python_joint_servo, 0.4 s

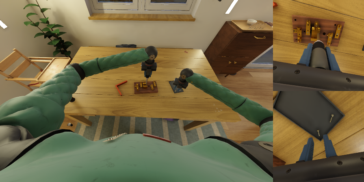R joints 29 57 -49 113 -123 87 69, 627 -356 42, 0 0 -100, -41 -91 0, 26. L joints 62 22 -76 108 65 -99 80, 658 -69 189, 0 -1 -100, 0 -100 1, 31. Torso joints 778. Camera 133 -1 763, 54 3 -84, 4 -100 0
right.servo_j([0.498, 0.997, -0.863, 1.966, -2.145, 1.520, 1.201])
right.gripper.move(0.026)
left.servo_j([1.080, 0.392, -1.324, 1.878, 1.142, -1.735, 1.389])
left.gripper.move(0.031)
torso.move(0.778)

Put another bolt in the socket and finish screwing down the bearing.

right.servo_j([0.499, 0.996, -0.863, 1.965, -2.145, 1.520, 1.201])
left.servo_j([1.075, 0.391, -1.328, 1.876, 1.137, -1.732, 1.388])
left.gripper.move(0.021)
